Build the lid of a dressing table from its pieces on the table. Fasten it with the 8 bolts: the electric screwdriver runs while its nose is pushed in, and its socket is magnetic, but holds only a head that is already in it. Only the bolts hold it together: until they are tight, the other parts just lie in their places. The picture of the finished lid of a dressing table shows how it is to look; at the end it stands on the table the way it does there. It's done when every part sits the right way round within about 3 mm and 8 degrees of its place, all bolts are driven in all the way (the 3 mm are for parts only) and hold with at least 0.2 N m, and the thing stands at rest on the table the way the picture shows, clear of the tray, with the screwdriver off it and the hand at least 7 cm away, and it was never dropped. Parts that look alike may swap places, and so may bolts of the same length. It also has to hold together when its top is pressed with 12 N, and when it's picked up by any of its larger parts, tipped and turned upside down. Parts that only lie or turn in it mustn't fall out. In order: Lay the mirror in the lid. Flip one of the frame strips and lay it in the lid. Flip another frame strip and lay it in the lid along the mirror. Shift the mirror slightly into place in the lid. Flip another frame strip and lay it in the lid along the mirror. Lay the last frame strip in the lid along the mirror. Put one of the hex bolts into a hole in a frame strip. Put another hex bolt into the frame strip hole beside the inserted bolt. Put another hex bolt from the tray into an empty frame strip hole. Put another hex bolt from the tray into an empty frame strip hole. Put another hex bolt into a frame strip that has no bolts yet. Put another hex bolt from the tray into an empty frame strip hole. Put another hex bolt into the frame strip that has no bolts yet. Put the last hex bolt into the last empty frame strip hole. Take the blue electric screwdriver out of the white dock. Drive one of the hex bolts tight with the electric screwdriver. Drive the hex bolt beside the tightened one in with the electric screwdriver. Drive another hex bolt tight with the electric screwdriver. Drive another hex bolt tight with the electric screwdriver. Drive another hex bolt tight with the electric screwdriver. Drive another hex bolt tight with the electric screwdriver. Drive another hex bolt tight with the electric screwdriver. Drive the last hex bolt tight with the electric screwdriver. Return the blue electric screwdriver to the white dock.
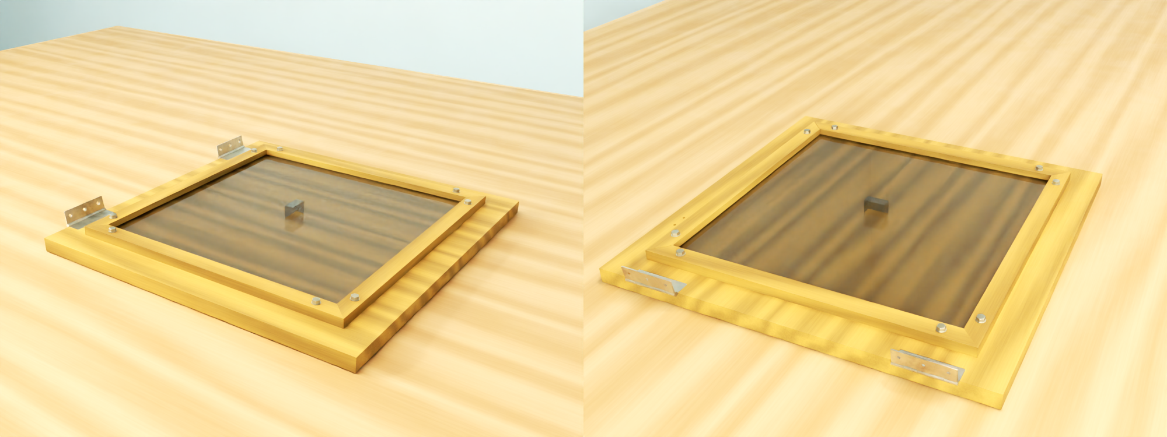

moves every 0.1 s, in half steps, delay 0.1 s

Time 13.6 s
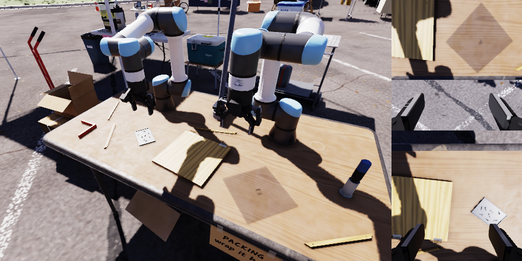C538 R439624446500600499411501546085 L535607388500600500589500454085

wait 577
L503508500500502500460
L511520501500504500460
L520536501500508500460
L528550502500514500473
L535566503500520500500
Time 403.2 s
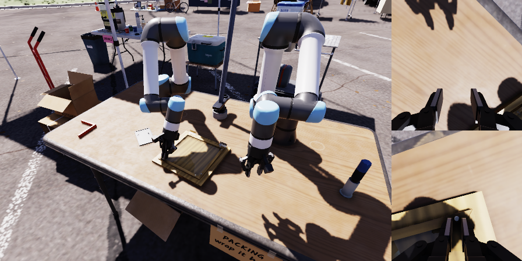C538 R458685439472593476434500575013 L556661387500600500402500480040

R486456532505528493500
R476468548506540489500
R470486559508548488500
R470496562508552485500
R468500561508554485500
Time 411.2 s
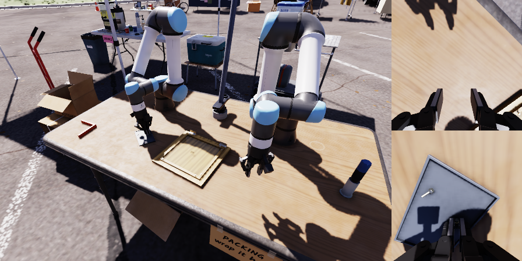C538 R424691496514598490557500582006 L556661387500600500402500480040

hold
R501502501
hold
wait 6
R500502500500500500506
hold
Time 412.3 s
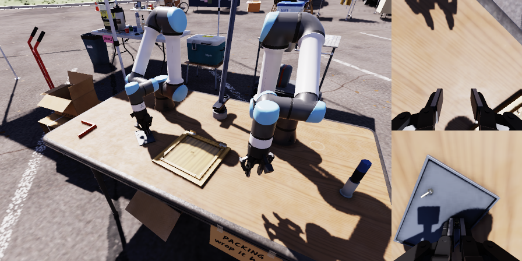C538 R424691496514598490557500582006 L556661387500600500402500480040

hold
hold
R500500500
R500494500497500497500
R500490500495500494500
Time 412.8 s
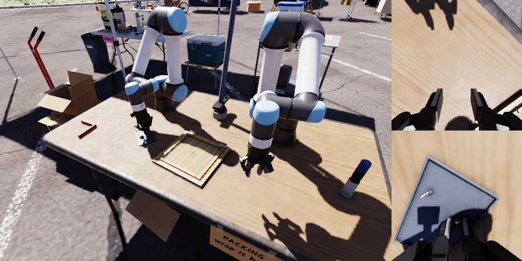C538 R424691496515598490557500582012 L556661387500600500402500480040

R499490499492500488500
R497492500490500482500
R497494503486500478500
R497494503482500473500
R497494503480500472500
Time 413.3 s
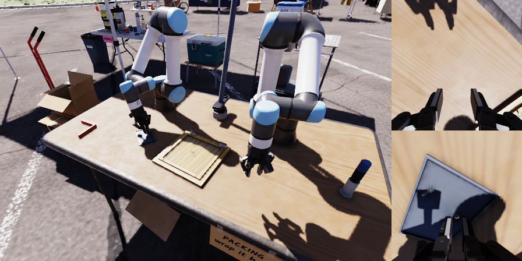C538 R423688497529593479557500582012 L556661387500600500402500480040

R497496503482500473500
R497496503483500472500
R499496501483500472500
R499496501482500473500
R499498501482500473500
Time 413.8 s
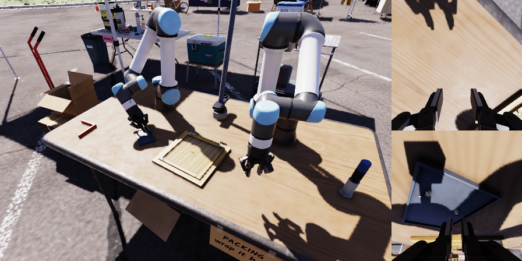C538 R422687497552578464557500582012 L556661387500600500402500480040

R499498501482500471500
R499498499482500473500
R499498499484500479500
R500498500490500482500
R500498500494500487500
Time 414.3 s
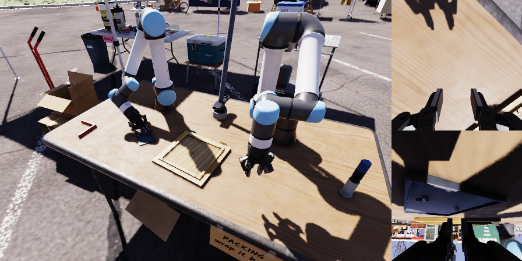C538 R422686497567558453557500582012 L556661387500600500402500480040

R500500500493500490500
R500502500495500494500
R500502500497500497500
hold
R500502500499500499500
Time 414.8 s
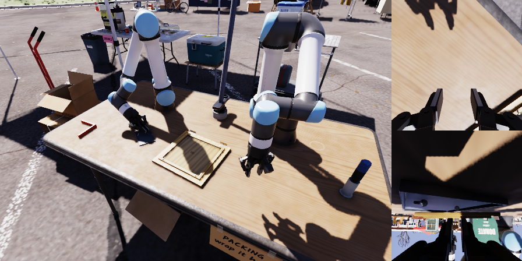C538 R422687497570551450558500582012 L556661387500600500402500480040

hold
hold
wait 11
R500502500
R500506500
R500510500
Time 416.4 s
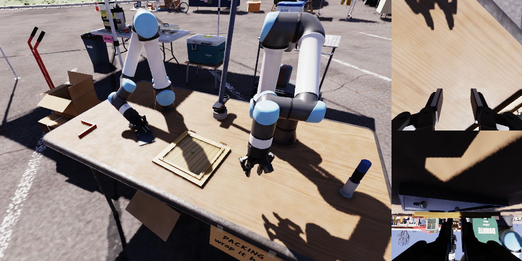C538 R422687497571550450558500582012 L556661387500600500402500480040

R500510500
R500510500
R500508500
R500508500
R500506500
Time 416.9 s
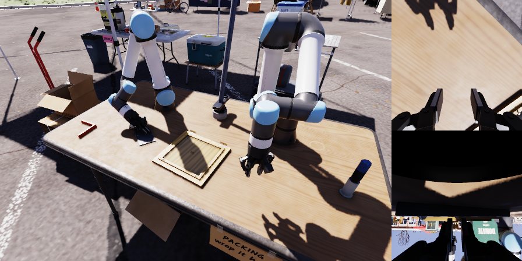C538 R422690497571550450558500582012 L556661387500600500402500480040

R500504500
R500504500
R500504500
R500504500500500500494
hold
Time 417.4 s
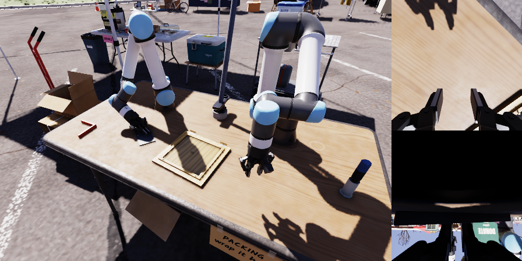C538 R422690497571550450558500582012 L556661387500600500402500480040

hold
R500504500501500501500
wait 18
R500500500
R500486500
R504468499503500503500
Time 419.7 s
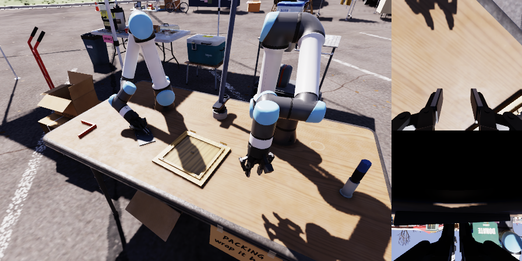C538 R422690498571550450558500582006 L556661387500600500402500480040

R516452497508504512500
R531446496515506519500
R556456490523508528500
R574470487529510536500
R577480487531512537500
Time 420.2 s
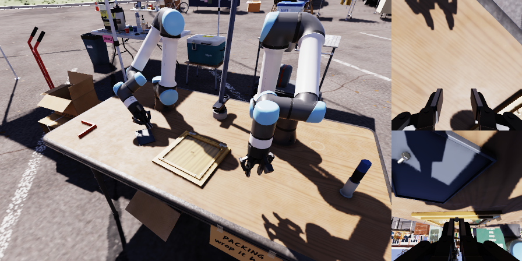C538 R431678496558568455562499579006 L556661387500600500402500480040

R570486488531512537500
R569490487531512537500
R570490485532514536500
R572490484535516536500
R573490483536514537500
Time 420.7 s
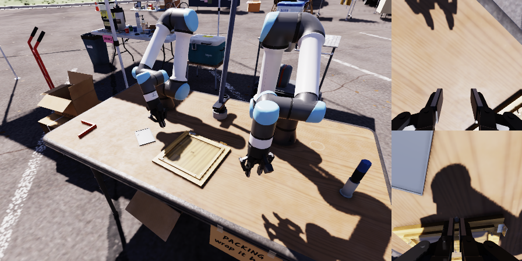C538 R452675492525594476571499570006 L556661387500600500402500480040

R579492480539514538500
R582494480540514536500
R589496479542514535500
R586500479542512532500
R569514484535510525500
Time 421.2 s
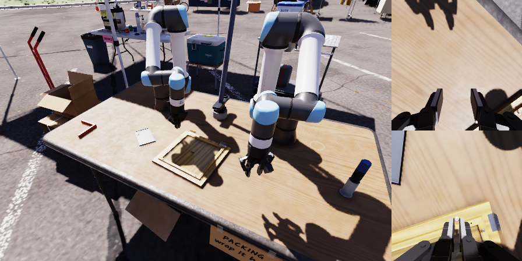C538 R475673487490599513580500560006 L556660387500600500402500480040

R547526490525508516500
R524532494514506506500
R509530498507502502500 L500500500
R501524501
R500518500
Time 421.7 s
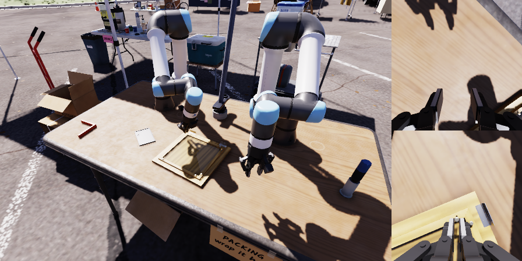C538 R484680484479593531583500556006 L556661387500600500402500480040

R500510500
R500506500
hold
hold
hold
hold
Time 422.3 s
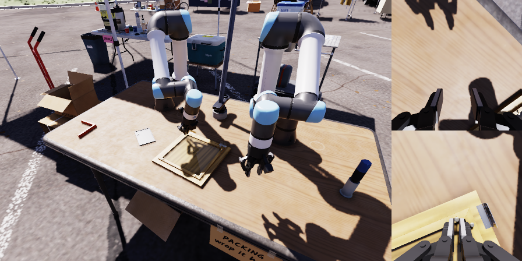C538 R484682484480593530583500556006 L556661387500600500402500480040

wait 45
R500504500
R499506499
R500508497
R501508499
R500506500
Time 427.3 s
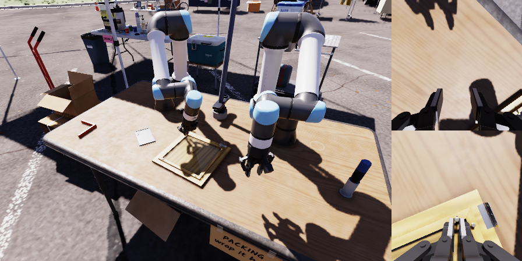C538 R484684484480593530583500556006 L556661387500600500402500480040

R500504500
hold
R501502501
R500502500
hold
